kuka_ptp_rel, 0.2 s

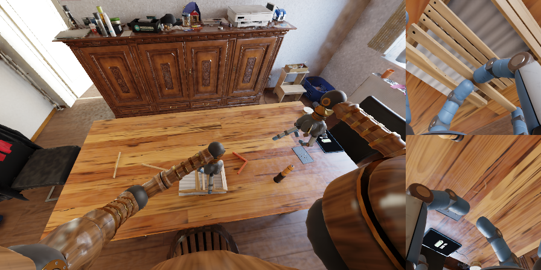R joints 93 72 -91 105 72 -94 16, 515 -631 318, 0 0 -100, 100 -9 0, 21, tips 0 -21 163, 146 0 158, 0 20 163, -146 0 158. L joints 13 29 -79 99 25 -108 154, 473 -102 115, 3 10 -99, -10 -99 -10, 7, tips 0 14 162, 121 0 174, 0 -13 162, -121 0 174. Torso joints 510. Base. Camera 110 -15 987, 61 -9 -79, -14 -99 0

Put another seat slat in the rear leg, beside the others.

R: PTP_REL {A1 0.02, A2 0.03, A3 0.03, A4 0.09, A5 0.03, A6 -0.04, A7 0.06}
R: GRIP(21.3)
L: PTP_REL {A1 -6.98, A2 1.75, A3 3.68, A4 -4.70, A5 0.87, A6 1.61, A7 2.44}
L: GRIP(0.0)
